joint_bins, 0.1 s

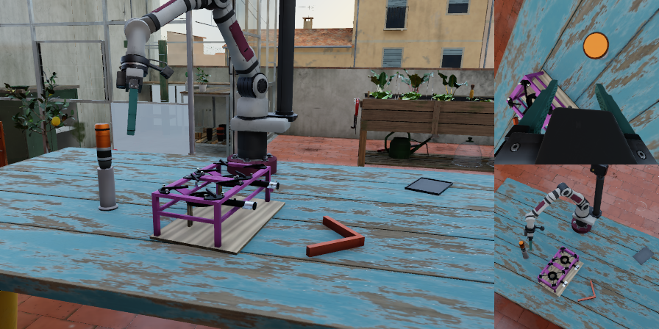R joints 29 27 93 1 55 6, 443 -192 205, 32 5 -95, -81 -51 -30, 64. Camera 1343 339 364, -94 -25 -24, -26 97 1

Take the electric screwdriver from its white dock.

126 124 135 114 115 129 205
